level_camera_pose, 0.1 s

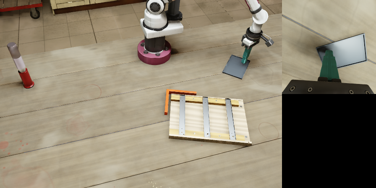R 505 886 1025, 0 100 0, -79 0 -61, 0. Camera 1668, 0 74 67, 100 0 0
R626721506500600500421500439000

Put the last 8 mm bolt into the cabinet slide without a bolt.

hold
